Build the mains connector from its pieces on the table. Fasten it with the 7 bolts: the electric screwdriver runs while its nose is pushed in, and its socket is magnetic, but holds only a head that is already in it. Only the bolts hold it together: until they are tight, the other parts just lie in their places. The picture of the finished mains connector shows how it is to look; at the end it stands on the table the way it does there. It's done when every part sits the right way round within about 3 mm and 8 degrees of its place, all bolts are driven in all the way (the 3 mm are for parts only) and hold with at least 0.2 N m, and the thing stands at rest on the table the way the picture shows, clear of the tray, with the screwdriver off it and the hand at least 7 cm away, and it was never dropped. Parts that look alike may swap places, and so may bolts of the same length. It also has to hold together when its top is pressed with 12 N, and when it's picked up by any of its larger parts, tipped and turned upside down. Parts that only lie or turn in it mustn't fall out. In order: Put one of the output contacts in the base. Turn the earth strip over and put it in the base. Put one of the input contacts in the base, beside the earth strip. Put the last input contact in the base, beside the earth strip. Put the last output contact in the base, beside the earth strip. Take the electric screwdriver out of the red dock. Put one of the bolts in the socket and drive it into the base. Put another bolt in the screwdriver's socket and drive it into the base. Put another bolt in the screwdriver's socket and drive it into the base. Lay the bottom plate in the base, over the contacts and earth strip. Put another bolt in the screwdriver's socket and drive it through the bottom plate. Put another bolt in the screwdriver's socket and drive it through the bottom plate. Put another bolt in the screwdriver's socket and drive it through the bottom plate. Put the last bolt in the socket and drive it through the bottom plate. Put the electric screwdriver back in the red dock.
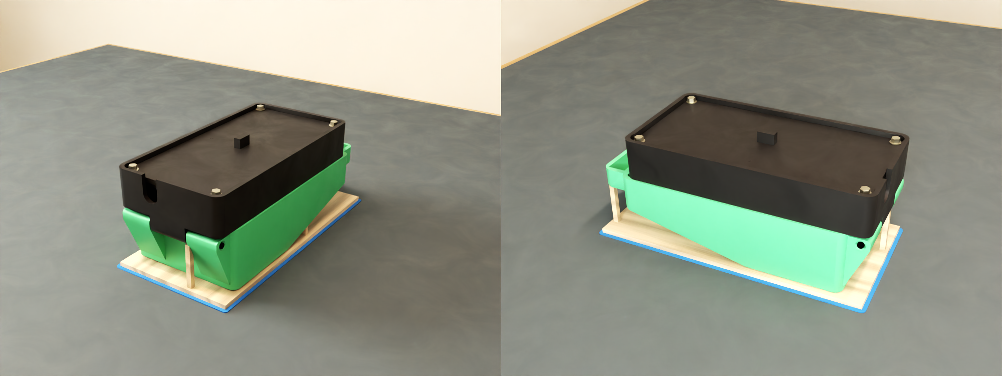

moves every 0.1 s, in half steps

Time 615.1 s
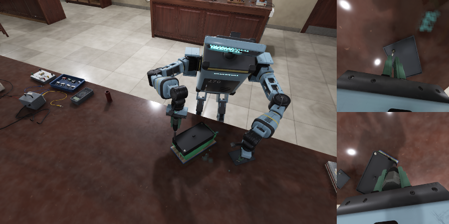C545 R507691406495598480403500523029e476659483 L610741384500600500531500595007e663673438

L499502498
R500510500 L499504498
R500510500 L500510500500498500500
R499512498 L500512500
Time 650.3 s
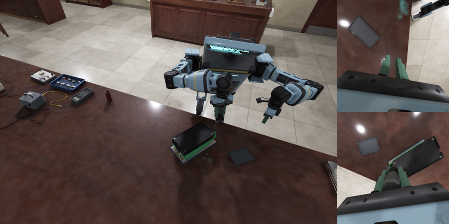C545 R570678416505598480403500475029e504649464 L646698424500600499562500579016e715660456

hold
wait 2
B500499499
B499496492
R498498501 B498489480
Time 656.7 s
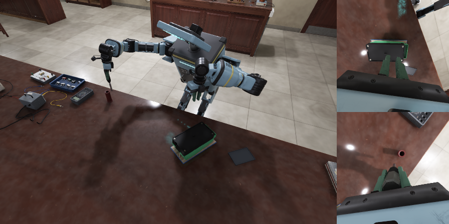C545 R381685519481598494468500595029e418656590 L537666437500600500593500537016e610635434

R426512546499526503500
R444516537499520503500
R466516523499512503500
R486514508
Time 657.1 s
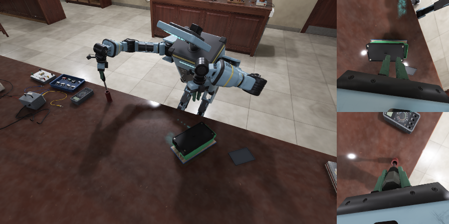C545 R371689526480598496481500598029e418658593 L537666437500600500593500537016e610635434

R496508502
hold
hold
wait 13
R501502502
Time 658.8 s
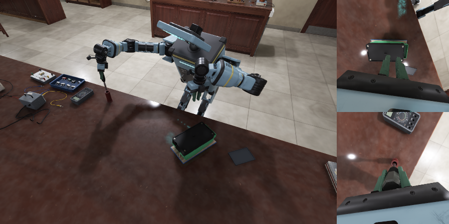C545 R371690526479598496481500598029e418658593 L537666437500600500593500537016e610635434

R501510502
R498520501
R498528501
R500538500
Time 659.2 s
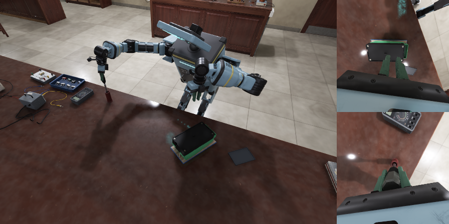C545 R370694526479598496481500598029e418660594 L537666437500600500593500537016e610635434

R500544500
R500548500
R500550500
R500552500
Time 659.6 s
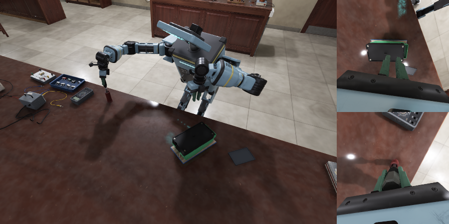C545 R370705526479598496481500598029e418664595 L537666437500600500593500537016e610635434

R499550503
R501544502
R501536502
R500522500
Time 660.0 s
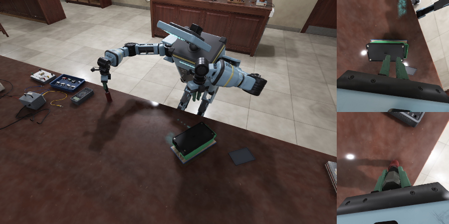C545 R370714526479598496481500598029e418667597 L537666437500600500593500537016e610635434

R500510500
hold
hold
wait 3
R502500499
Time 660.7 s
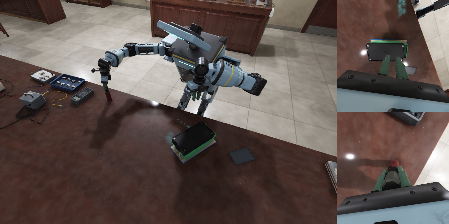C545 R370716527479598496481500598029e418668597 L537666437500600500593500537016e610635434

R501504497
R499506498
R500506500
R500506500
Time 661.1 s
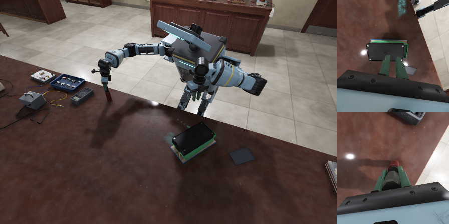C545 R370718526479598496481500598029e418668596 L537666437500600500593500537016e610635434

R500504500
hold
R498502501
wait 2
R498504501500500500527
hold
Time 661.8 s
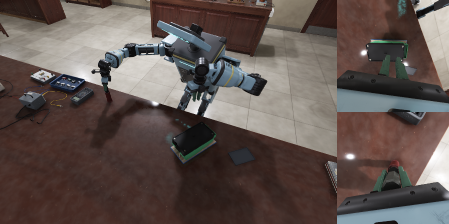C545 R370718526480598496481500598039e418668596 L537666437500600500593500537016e610635434

hold
hold
hold
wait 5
R500496500
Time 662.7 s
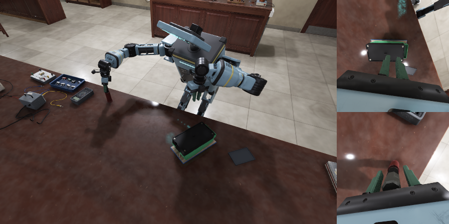C545 R370719526480598496481500598056e418669596 L537666437500600500593500537016e610635434

R500492500
R500482500
R500470500
R500454500
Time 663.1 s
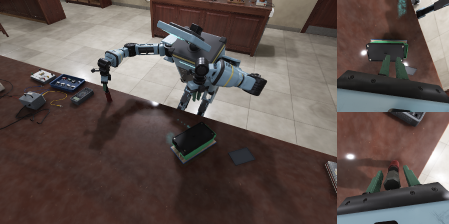C545 R370715526479598495481501598056e418667596 L537666437500600500593500537016e610635434

R500440500
R500430500
R501430502
R500438500
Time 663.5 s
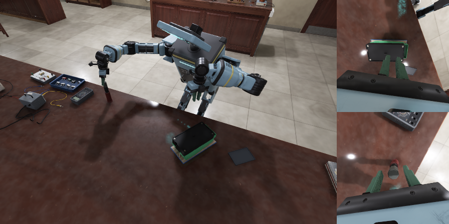C545 R370702526479598495481501598056e418663595 L537666437500600500593500537016e610635434

R500456500
R500474500
hold
R499498498
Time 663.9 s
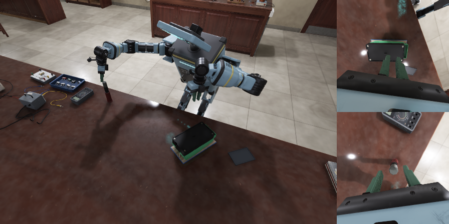C545 R370694526480598495481501598056e418660594 L537666437500600500593500537016e610635434

hold
R500500500
hold
hold
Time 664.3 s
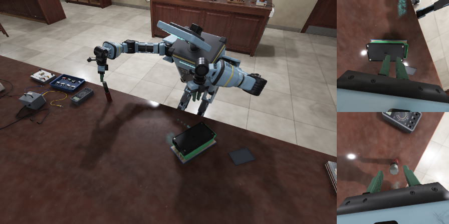C545 R370694526480598496481500598056e418660594 L537666437500600500593500537016e610635434

hold
hold
hold
hold
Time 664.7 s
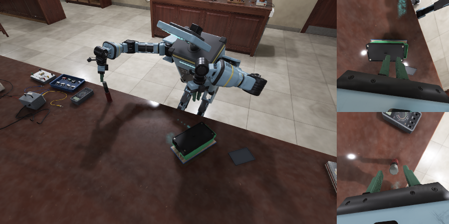C545 R370694526480598495481500598056e418660594 L537666437500600500593500537016e610635434

done
